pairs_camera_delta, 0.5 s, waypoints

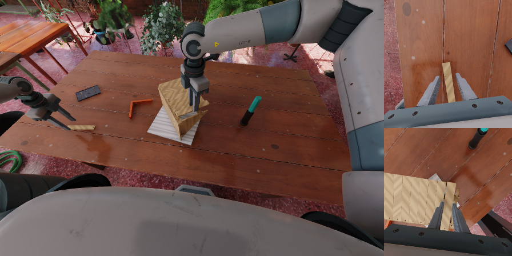R 8 -98 568, 0 53 85, 46 75 -47, 26. L -676 -23 707, 0 53 85, -1 -85 53, 50. Base. Camera 632, 0 -53 -85

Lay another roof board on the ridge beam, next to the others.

R: position x=-1 y=+3 z=+7 rotation rx=+0.2 ry=-0.1 rz=+0.0 grip=-26 | base forward=+0 left=+0 turn_left=+0.0
